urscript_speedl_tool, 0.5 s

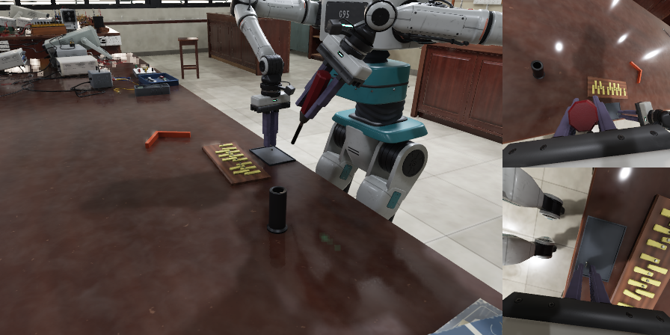R 63 460 1250, 0 100 0, -84 0 -54, 15. L 134 251 925, -52 83 21, -45 -48 76, 33. Base. Camera 489, 0 40 91, 100 0 0

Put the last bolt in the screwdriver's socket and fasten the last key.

speedl(in_tool([-0.006, 0.000, -0.003, 0.00, 0.00, 0.00]), a=5) # right
rq_move(236) # right
speedl(in_tool([0.000, 0.000, 0.000, 0.00, 0.00, 0.00]), a=5) # left
rq_move(255) # left
set_base([0.000, 0.000, 0.000])
